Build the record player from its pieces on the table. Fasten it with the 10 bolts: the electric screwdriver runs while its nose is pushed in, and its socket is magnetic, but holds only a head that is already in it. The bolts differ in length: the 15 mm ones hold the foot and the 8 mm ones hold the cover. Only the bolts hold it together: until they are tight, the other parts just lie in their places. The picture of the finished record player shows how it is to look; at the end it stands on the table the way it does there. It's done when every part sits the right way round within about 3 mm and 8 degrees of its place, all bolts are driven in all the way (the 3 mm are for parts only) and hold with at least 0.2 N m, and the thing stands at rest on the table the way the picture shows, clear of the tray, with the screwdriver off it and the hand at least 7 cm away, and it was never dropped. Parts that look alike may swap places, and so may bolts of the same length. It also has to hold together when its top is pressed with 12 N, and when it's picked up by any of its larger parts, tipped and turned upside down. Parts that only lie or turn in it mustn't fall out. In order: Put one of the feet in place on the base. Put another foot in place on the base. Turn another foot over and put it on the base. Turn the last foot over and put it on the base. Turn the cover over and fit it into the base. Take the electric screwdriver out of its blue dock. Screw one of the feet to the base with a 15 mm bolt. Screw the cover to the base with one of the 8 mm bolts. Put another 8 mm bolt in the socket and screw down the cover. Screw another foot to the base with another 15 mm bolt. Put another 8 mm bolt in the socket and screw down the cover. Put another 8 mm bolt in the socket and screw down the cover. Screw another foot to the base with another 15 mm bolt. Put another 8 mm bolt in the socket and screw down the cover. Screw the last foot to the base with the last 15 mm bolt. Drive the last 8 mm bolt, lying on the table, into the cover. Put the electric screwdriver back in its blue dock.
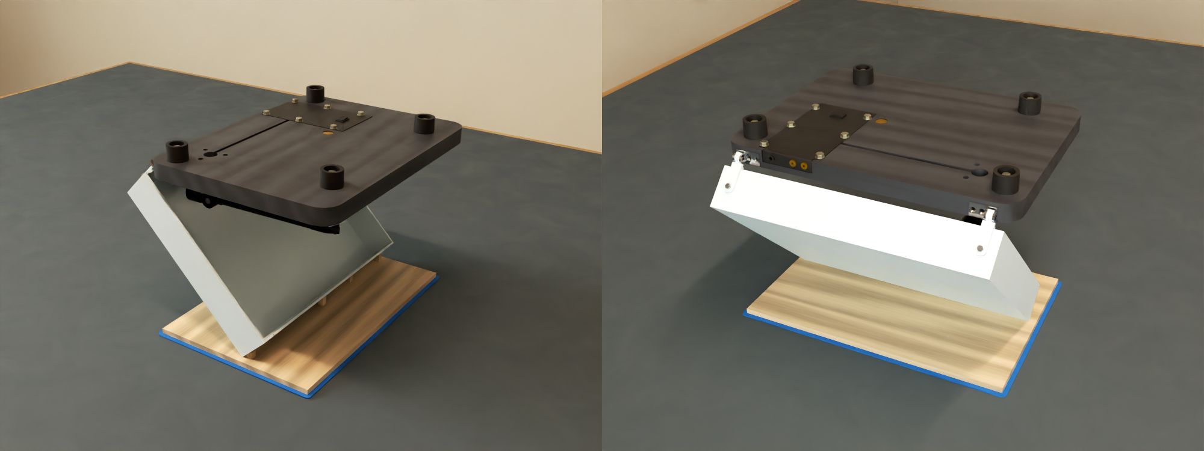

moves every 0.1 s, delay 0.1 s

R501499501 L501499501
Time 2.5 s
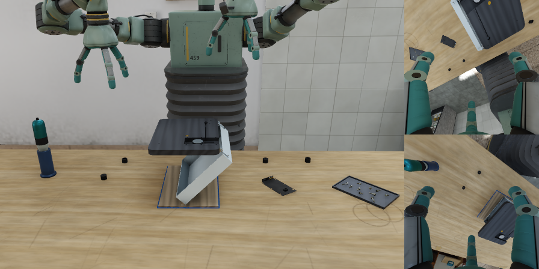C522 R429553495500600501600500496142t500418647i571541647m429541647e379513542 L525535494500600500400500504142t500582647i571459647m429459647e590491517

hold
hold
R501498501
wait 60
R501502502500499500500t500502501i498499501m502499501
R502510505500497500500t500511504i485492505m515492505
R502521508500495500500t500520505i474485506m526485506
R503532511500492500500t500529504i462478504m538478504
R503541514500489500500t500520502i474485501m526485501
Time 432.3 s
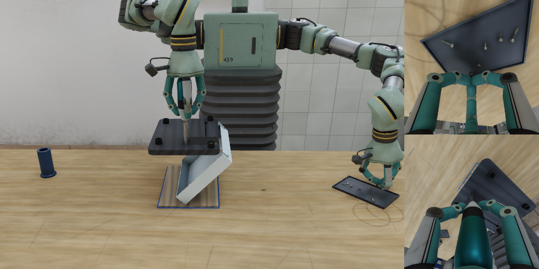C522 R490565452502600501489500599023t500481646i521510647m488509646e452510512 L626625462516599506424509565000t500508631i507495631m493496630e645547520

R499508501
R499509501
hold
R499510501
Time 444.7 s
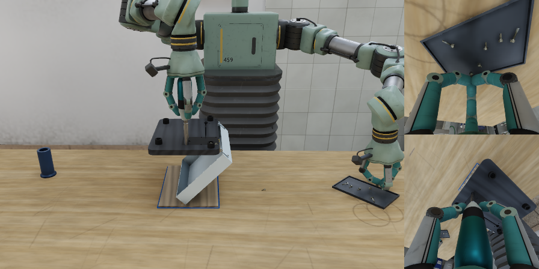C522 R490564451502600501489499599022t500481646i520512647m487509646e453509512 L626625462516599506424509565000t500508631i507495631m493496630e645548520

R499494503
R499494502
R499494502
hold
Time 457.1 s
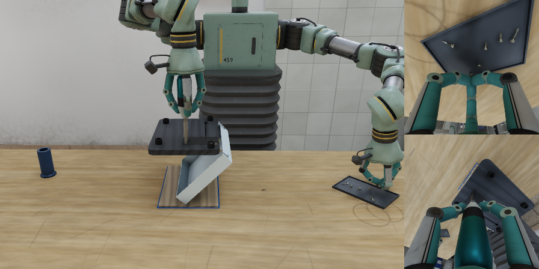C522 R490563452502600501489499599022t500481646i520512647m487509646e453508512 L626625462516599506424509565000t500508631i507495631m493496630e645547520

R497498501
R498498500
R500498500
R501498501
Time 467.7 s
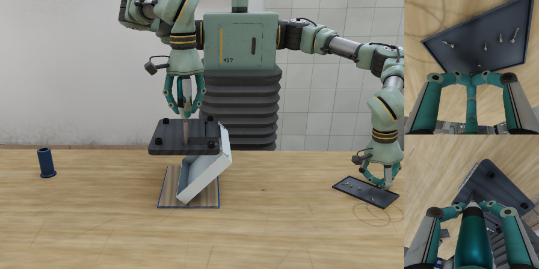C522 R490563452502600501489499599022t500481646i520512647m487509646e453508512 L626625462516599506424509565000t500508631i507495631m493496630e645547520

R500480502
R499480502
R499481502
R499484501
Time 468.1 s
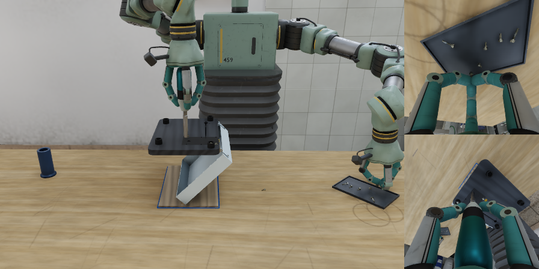C522 R490557452502600501489499599022t500481646i520512647m487509646e454505513 L626625462516599506424509565000t500508631i507495631m493496630e645547520

hold
hold
R500497502
hold
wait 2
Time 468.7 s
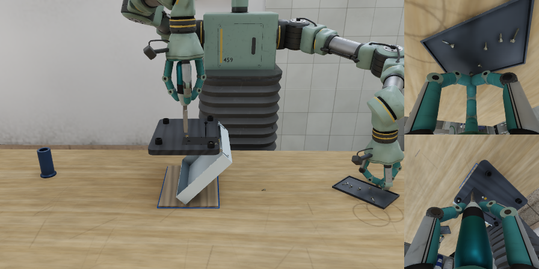C522 R490555451502600501489499599022t500481646i520512647m487509646e455503513 L626625462516599506424509565000t500508631i507495631m493496630e645547520

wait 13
R503498503500501500500 L499494502
R511497505500503500500 L497486502
R524497508500506500500 L493479502499500502500
R538495511500509500500 L487476503497499505500
R549495513499512500500 L482479503494498510500e511501509
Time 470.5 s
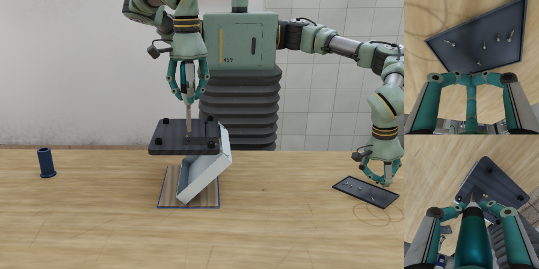C522 R495555453502600501493499600022t500481646i520512647m487509646e458503512 L624621462515599505424508565000t500508631i507495631m493496630e647545521

R557496515500515500500 L477482504491497514500
R555497515500515500500 L474486504489497517500
R546498514500512500500 L469487504488496519500
R536498511500509500500 L467489504488496520500
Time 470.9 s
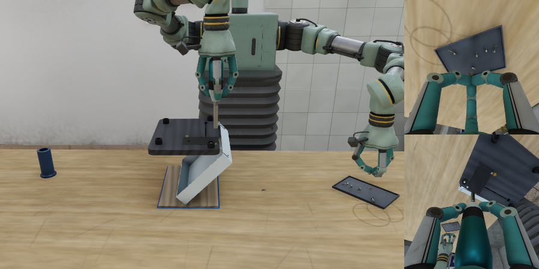C522 R514554457502600501510499599022t500481646i520512647m487509646e468503510 L616615462499600495421502562000t500508631i507495631m493496630e653547527

R530500510500507499500 L465490505488496520500
R529500509500506499500 L465490505488496520500
R530501509500506499500 L465490505488496520500
R530502509500506500500 L465490505488496520500
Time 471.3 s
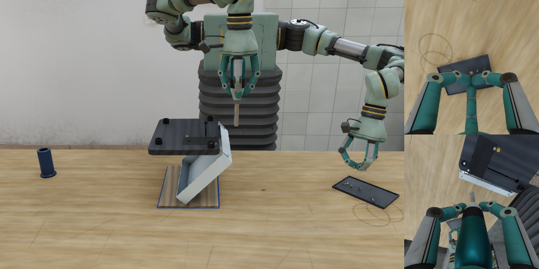C522 R527555460503600501520499598022t500481646i520512647m487509646e475503509 L602611463474594478419490558000t500508631i507495631m493496630e658553534

R530502510500507500500 L465491505488497520500
R528503509499507500500 L464491505488497520500
R526503509499507500500 L465491505488497520500i497502498
R525505508500507500500 L465490505487496519500
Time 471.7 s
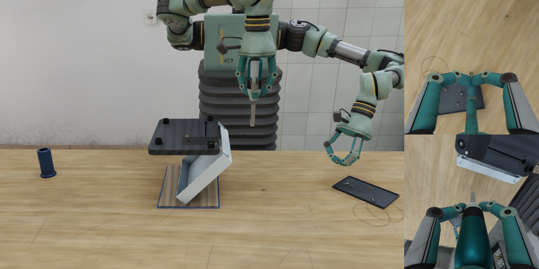C522 R536556462502600500527499596022t500481646i520512647m487509646e482505509 L591609464456583466420481556000t500508631i507495631m493496630e661559540

R524505508500507500500 L465491505487496519500
R523506507500507499500 L465491505487496520500t500498499
R518506506500505499500 L465492505488496520500
R514506505500504500500 L465492505488496520500
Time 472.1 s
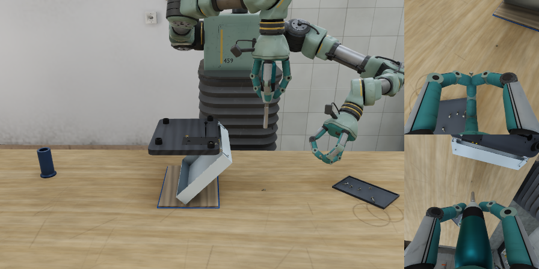C522 R545559464503600500535499594022t500481646i520512647m487509646e488507508 L579606464441565452422471556000t500508631i507495631m493496630e661568546

R511506505500504500500 L464492506488496520500
R509506505 L464492506487497520500
R507507504 L464492505487497520500
R506507503499501500500 L463492504487496519500
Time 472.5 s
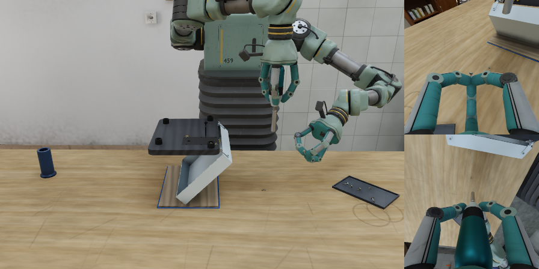C522 R549562465503600500539499592022t500481646i520512647m487509646e491509508 L567602465431542442428461558000t500508631i507495631m493496630e657580550

R505508503e507512497 L463492504487496519500
R504508503500501500500 L465493505488496518500
R502508503 L470494504490496516500
R501508502500501500500 L477495504492497513500
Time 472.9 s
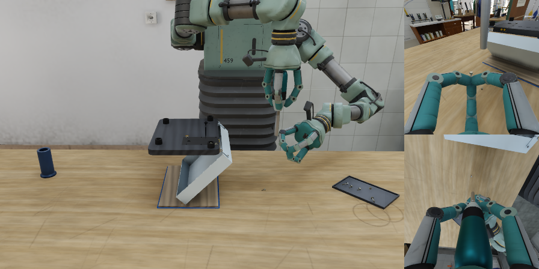C522 R551565466502600500540499592022t500481646i520512647m487509646e492512507 L555600466427517434435455561000t500508631i507495631m493496630e645597556

R500508502 L487496503
R499507502
hold
hold
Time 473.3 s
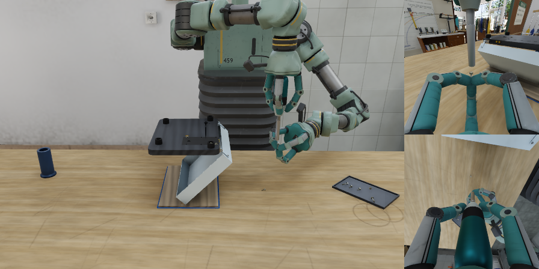C522 R552569466502600500540499592022t500481646i520512647m487509646e492514507 L551598467427507432438452562000t500508631i507495631m493496630e641602558

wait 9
Rt500526484
hold
hold
hold
hold
hold
hold
hold
R499498502500499500500
R500498502500494500500
R501498502501488500500
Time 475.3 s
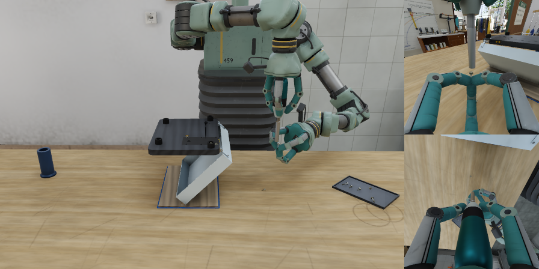C522 R552569466502600500540499592022t500481646i520512647m487509646e492514507 L551599467427507432438452562000t500508631i507495631m493496630e641602558

R501498502501483499500
R501499503501481499500
R500499503501481499500
R500499503500481500500 L498498501
